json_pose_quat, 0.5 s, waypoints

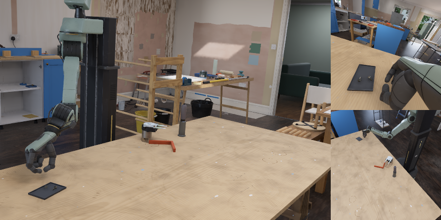R 622 538 36, 9 33 -94, 99 -14 4, 0, tips 22 43 129, 25 70 131, 8 52 90, -13 48 80. Base. Camera 1366 1699 615, -77 -60 -22, -63 78 7
{"arm": {"position": [0.622, 0.538, 0.036], "rotation": [0.097, -0.742, -0.648, -0.142], "gripper": 0.000, "thumb": [0.022, 0.043, 0.129], "index": [0.025, 0.070, 0.131], "middle": [0.008, 0.052, 0.090], "ring": [-0.013, 0.048, 0.080]}, "base": [0.000, 0.000, 0.000]}

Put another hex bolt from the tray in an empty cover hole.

{"arm": {"position": [0.621, 0.538, 0.037], "rotation": [0.096, -0.742, -0.648, -0.143], "index": [0.024, 0.070, 0.131], "middle": [0.008, 0.052, 0.089]}, "base": [0.009, 0.000, 0.001]}
